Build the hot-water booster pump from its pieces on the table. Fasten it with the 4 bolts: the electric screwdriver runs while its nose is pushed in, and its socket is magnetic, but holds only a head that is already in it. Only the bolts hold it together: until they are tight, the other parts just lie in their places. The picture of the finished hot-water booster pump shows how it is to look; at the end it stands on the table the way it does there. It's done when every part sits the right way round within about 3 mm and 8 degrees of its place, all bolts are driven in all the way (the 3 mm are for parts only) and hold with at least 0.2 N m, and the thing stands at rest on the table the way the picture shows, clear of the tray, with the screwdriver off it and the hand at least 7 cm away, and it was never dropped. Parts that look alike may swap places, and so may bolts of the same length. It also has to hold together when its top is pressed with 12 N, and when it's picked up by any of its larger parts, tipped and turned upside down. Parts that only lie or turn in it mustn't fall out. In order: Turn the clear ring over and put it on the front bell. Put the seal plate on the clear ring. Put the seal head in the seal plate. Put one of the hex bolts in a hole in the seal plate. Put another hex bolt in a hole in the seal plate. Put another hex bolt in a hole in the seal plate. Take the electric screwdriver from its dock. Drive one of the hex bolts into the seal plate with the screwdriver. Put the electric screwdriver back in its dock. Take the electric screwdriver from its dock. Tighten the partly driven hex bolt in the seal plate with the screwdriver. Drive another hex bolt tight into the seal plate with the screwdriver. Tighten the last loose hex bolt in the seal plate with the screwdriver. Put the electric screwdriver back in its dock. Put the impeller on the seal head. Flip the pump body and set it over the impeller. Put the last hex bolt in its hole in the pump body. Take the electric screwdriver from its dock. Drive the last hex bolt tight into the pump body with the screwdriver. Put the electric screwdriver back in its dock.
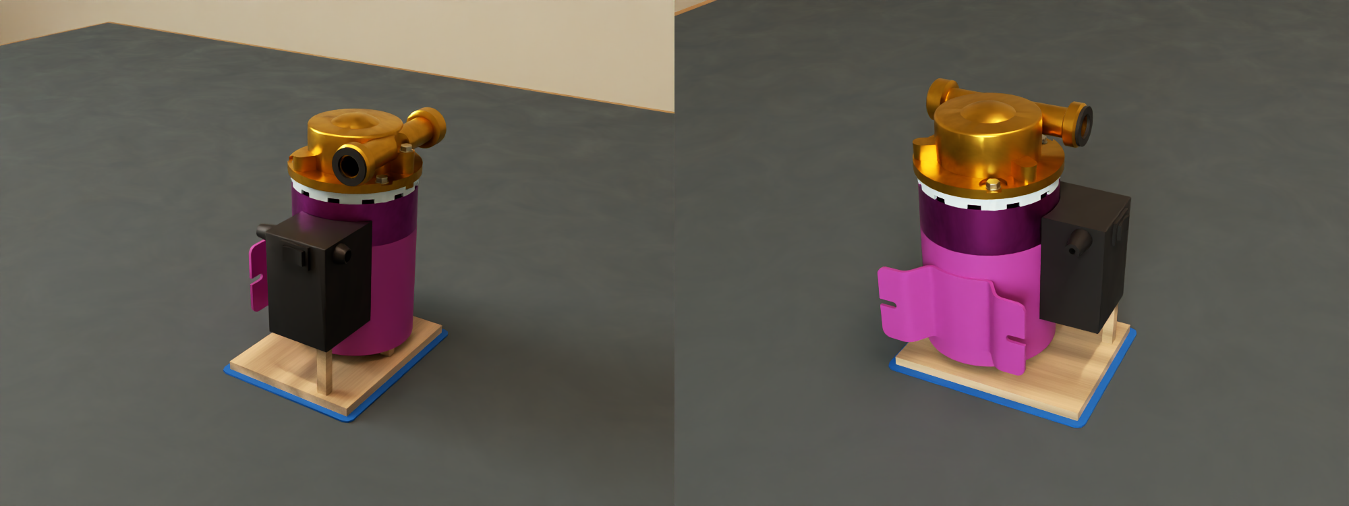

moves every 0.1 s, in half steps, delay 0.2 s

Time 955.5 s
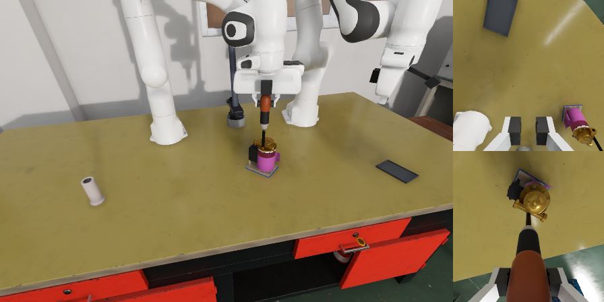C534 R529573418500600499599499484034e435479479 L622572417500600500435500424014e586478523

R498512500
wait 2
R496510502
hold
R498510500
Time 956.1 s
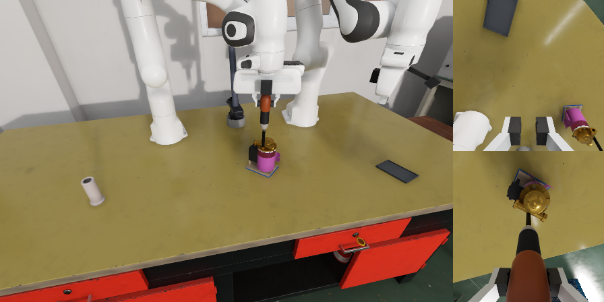C534 R529573418501600498599499484034e435479479 L622572417500600500435500424014e586478523

hold
hold
hold
Re437518398
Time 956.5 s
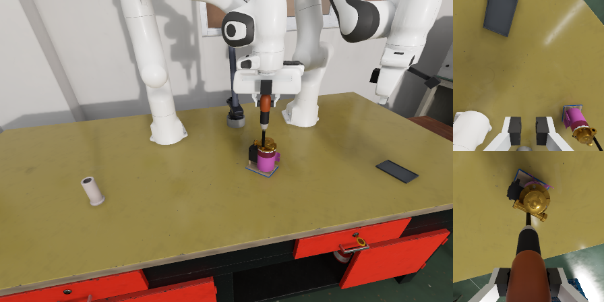C534 R529573418500600499599499484034e435479479 L622572417500600500435500424014e586478523

hold
hold
hold
hold
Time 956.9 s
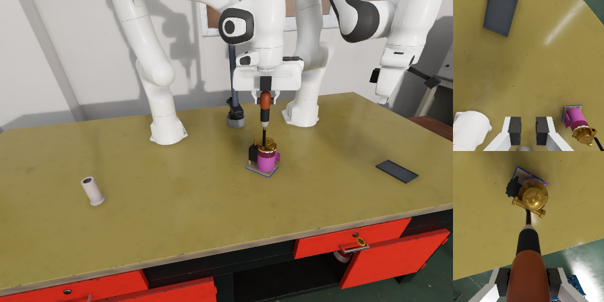C534 R529572417501600497599498483034e427480468 L622572417500600500435500424014e586478523

R502504498500500498500
hold
hold
hold
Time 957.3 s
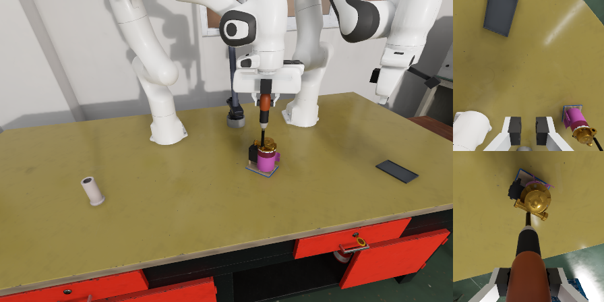C534 R529572417500600498599499484034e427480468 L622572417500600500435500424014e586478523

hold
hold
hold
hold
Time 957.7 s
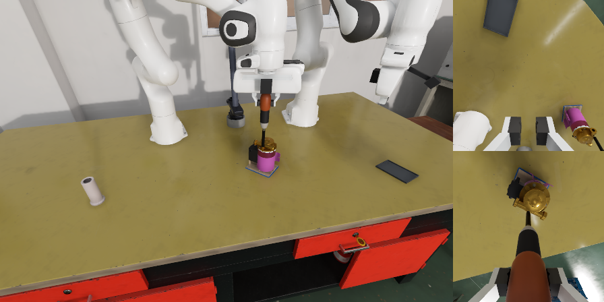C534 R529572417500600499599500484034e428480469 L622572417500600500435500424014e586478523

hold
hold
hold
hold
